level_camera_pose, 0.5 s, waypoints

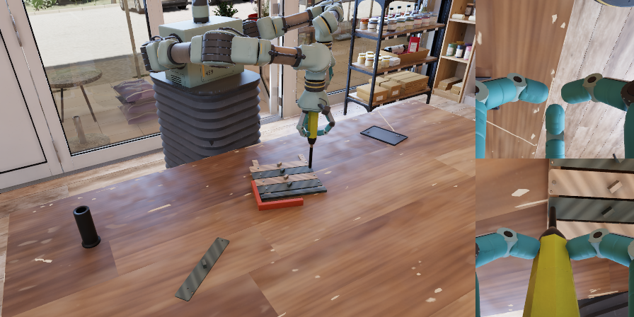R 209 516 1042, -1 100 -1, -95 -1 30, 25, tips 0 -23 132, 18 9 132, -15 11 131. L 302 481 1370, 0 100 -1, -93 0 35, 15, tips 0 15 132, 13 -8 133, -14 -8 133. Base. Camera 654, -2 49 87, 100 5 0
R552629511499600499405499530025t500500500i500500500m500500500 L575620593500600499407500535015t500500500i500500500m500500500 B500500500

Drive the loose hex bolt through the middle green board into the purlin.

R552629510499600499405499530010t500509495i490492492m508492493
